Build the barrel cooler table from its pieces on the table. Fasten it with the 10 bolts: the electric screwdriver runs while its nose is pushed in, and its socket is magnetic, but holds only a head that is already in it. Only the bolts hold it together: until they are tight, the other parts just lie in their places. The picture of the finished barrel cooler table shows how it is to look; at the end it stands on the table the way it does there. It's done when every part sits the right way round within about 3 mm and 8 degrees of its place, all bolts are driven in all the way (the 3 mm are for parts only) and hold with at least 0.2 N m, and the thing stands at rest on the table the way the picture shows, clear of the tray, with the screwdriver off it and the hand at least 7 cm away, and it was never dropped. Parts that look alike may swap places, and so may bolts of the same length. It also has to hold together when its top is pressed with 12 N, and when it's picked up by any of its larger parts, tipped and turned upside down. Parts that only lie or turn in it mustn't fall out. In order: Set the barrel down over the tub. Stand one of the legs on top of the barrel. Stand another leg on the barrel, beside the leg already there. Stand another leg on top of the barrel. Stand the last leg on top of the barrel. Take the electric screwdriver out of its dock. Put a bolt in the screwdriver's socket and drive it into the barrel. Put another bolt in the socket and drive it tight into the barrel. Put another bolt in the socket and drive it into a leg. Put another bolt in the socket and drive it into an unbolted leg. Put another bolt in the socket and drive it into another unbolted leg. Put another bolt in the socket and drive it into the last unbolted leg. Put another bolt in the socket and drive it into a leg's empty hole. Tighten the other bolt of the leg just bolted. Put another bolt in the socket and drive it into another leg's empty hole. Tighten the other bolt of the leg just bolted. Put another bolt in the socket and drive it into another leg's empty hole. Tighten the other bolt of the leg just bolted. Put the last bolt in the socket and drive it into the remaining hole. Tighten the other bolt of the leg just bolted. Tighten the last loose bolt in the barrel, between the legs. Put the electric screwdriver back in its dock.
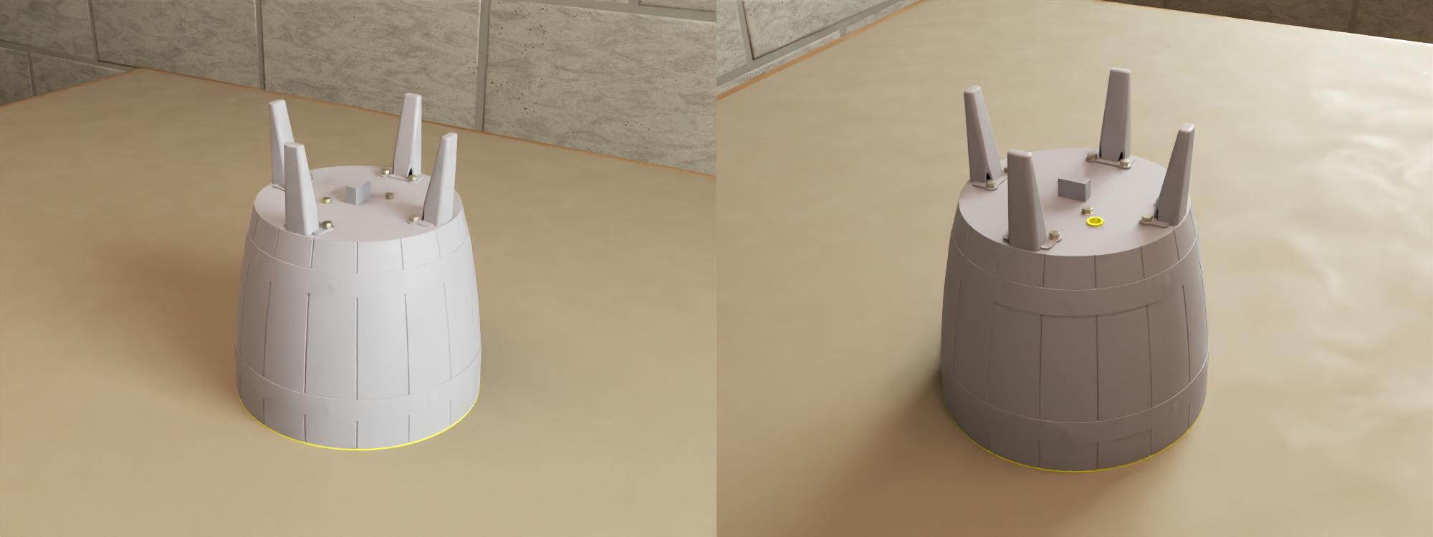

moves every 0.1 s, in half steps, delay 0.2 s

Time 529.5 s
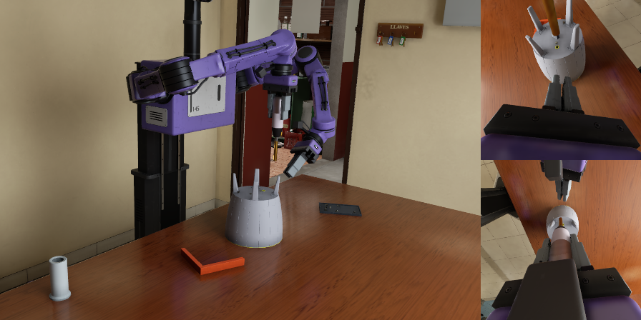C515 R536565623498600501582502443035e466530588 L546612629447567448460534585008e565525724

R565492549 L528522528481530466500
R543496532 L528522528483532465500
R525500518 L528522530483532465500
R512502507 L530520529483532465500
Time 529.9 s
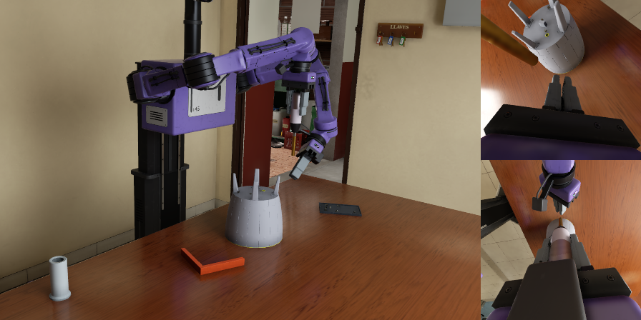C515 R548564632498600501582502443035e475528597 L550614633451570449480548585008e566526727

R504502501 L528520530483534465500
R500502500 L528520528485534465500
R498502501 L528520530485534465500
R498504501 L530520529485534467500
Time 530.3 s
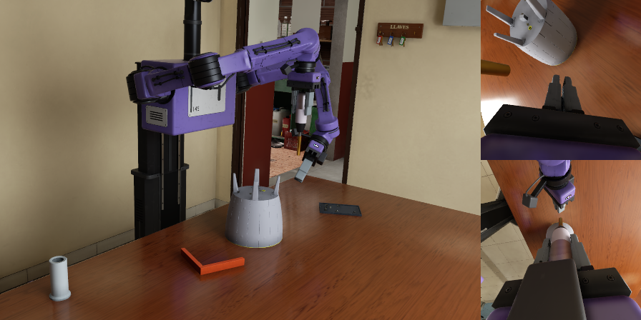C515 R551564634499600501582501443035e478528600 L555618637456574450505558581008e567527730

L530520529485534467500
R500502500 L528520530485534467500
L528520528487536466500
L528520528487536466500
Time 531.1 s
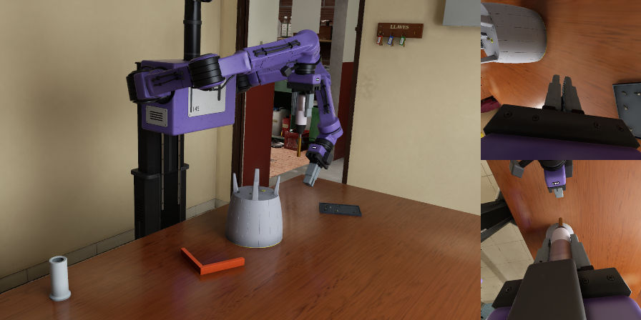C515 R551565634499600501582501443035e478529599 L564624646466581452556558559008e568529736

L530518527489536468500
L530518527489538468500
L530520527491538467500
L530520527491538467500
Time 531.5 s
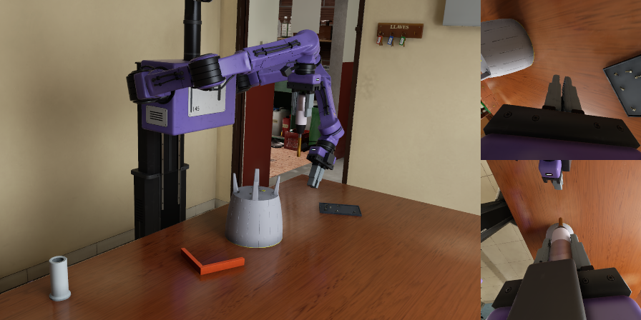C515 R551565634499600501582501443035e478529599 L568627651471584453576550542008e569530740

L530520527491538467500
L532518529492538469500
L530518529494540469500
L530518529494540469500e502516524
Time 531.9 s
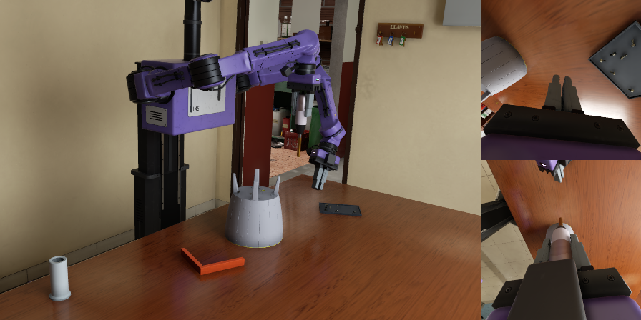C515 R551565634499600501582501443035e478529599 L573630656477586454592535519008e570532744

L530520527494540469500
L530520527494538469500
L530520527494538469500
L527526526495536472500
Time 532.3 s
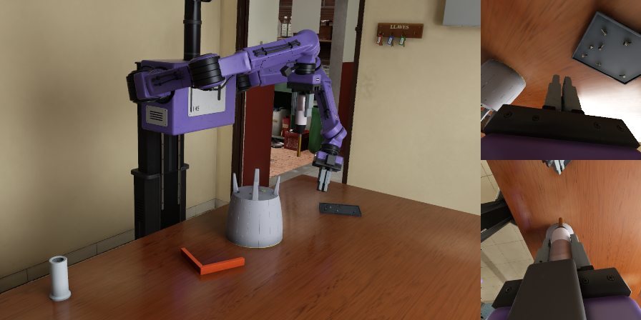C515 R551565634499600501582501443035e478529599 L577633660481588455598521500008e570534747

L524536523496532476500
L517550516497522482500
L509558512499514488500
L503554505
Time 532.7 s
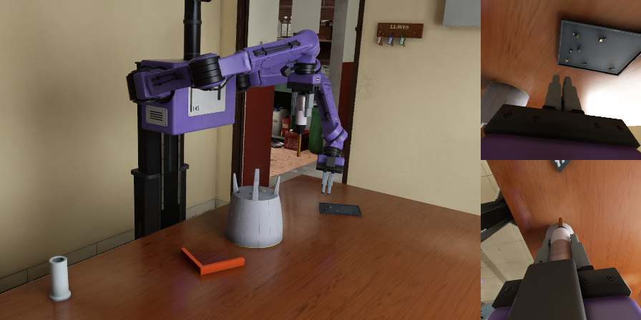C515 R551565634499600501582501443035e478529599 L582637664486589456598505479008e570537750

L499538502
L498522501
L498512501
L498508501
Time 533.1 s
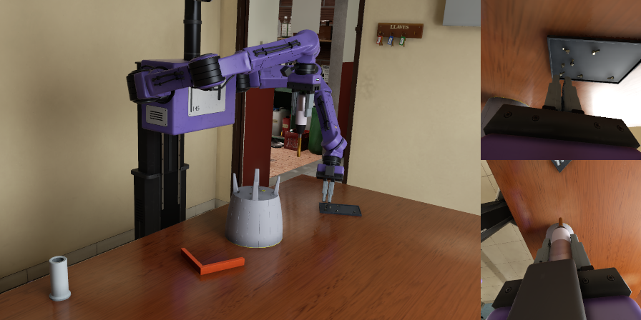C515 R551565634499600501582501443035e478529599 L583646665488589456596500473008e571542748

L500506500
L500506500
L500506500
L498504501
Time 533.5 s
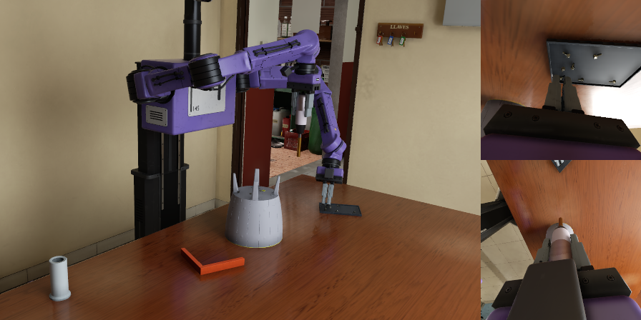C515 R551565634499600501582501443035e478529599 L583648665488589456596500473008e571543747

L498502501
hold
hold
hold
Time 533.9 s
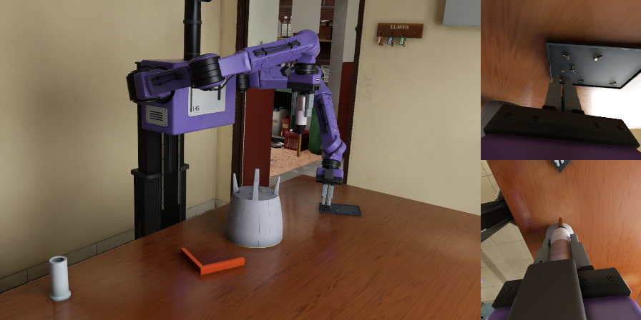C515 R551565634499600501582501443035e478529599 L583649665488589456596500473008e571544747

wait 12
L498502501500502500500
L498502499500504500500
L498504499
L500506500
L500506500
L500506500
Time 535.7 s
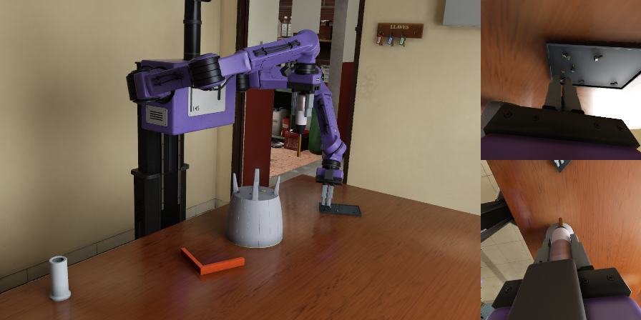C515 R551565634499600501582501443035e478529599 L583649665488589456596500472008e571544747

L498506501
L498506501
hold
L500504500
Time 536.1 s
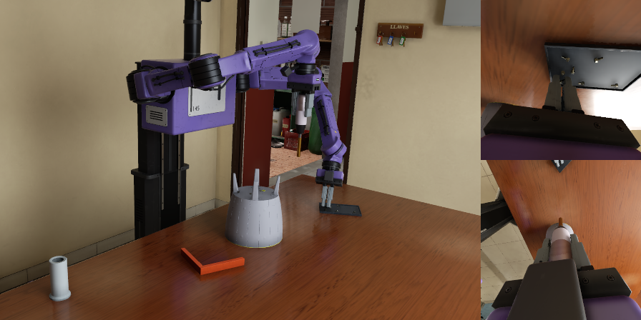C515 R551565634499600501582501443035e478529599 L583650665487589456596500472008e571545746

hold
L500504500
hold
L500504500
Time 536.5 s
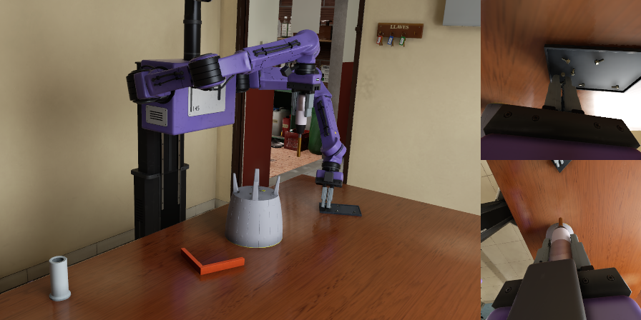C515 R551565634499600501582501443035e478529599 L582651665487589456596500472008e571546746

hold
hold
hold
L500500500
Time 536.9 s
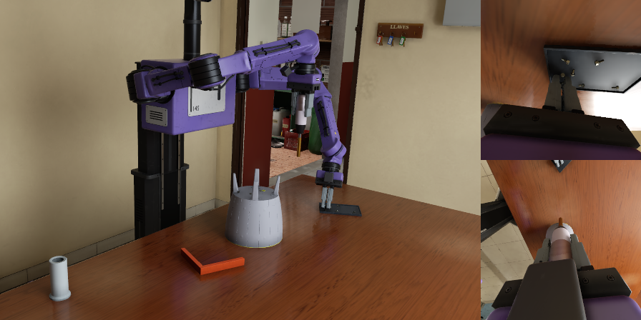C515 R551565634499600501582501443035e478529599 L583651665487589456596500472008e571546746

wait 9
L500500500500500500497
hold
hold
hold
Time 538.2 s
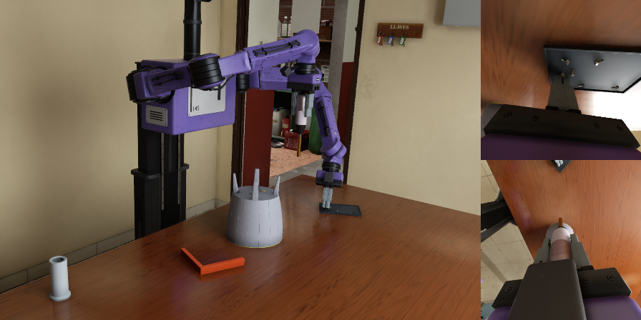C515 R551565634499600501582501443035e478529599 L583651665487589456596500472002e571546746

hold
L498500501500500500496
hold
hold
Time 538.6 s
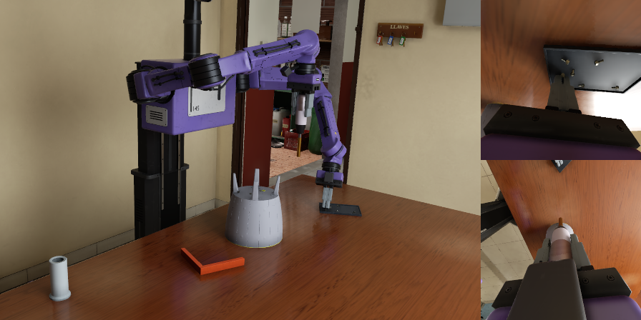C515 R551565634499600501582501443035e478529599 L583651665487589456596500472002e571546746

L500500500500500500509
hold
L500500500
hold
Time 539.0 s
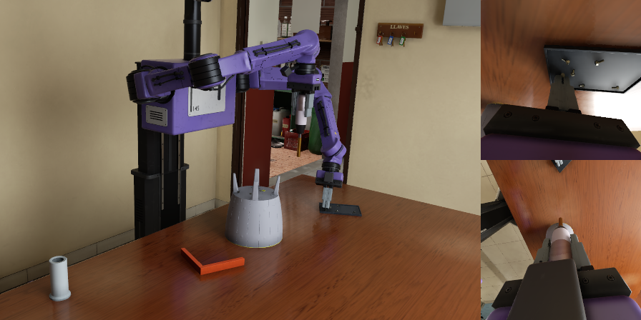C515 R551565634499600501582501443035e478529599 L583651665487589456596500472002e571546746

L500500500500500500509
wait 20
L498498501
L498480501
L498460499501498502500
L495448495506490509500
